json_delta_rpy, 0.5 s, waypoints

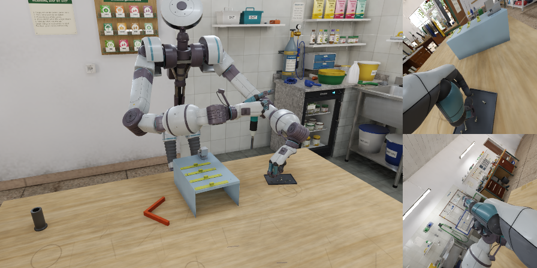R 676 215 421, -54 84 3, 84 54 1, 0, tips 86 116 98, 32 52 87, 7 52 86. L 730 286 33, -5 -1 -100, -40 92 1, 0, tips 24 -45 133, 27 -71 135, 8 -54 92. Base. Camera 1755 -470 752, -88 30 -37, 33 94 -1

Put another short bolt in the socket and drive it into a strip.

{"right": {"position": {"x": -0.6, "y": -0.5, "z": 0.5}, "rotation": {"roll": -0.9, "pitch": -0.1, "yaw": 0.2}, "thumb": {"thumb_x": -2.5, "thumb_y": 1.5, "thumb_z": 0.0}, "index": {"index_x": 1.0, "index_y": 2.7, "index_z": -5.7}, "middle": {"middle_x": 0.6, "middle_y": 2.6, "middle_z": -7.0}}, "left": {"position": {"x": -2.3, "y": 13.8, "z": 3.4}, "rotation": {"roll": 0.4, "pitch": -2.2, "yaw": 31.1}, "thumb": {"thumb_x": -0.1, "thumb_y": -0.1, "thumb_z": 0.0}, "index": {"index_x": -0.2, "index_y": -0.6, "index_z": -0.1}, "middle": {"middle_x": 0.4, "middle_y": -0.1, "middle_z": -0.2}}, "base": {"forward": -0.2, "left": 0.1, "turn_left": 0.0}}
